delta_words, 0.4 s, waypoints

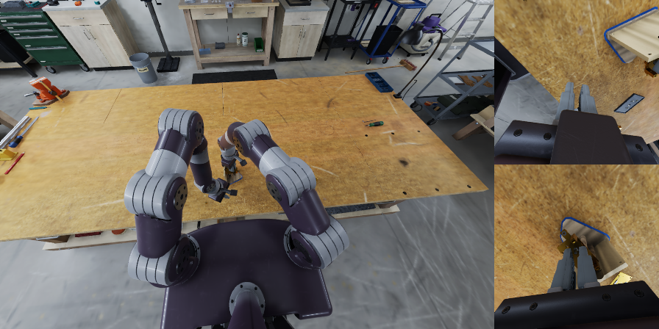R -81 777 474, 4 100 1, -44 2 -90, 11. L -97 776 319, 28 94 17, 44 -28 85, 12. Base. Camera 877, 0 84 54, 100 0 0

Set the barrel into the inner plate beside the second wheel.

R left 8 up 19 away 5 tipaway 0 L right 0 B500500500
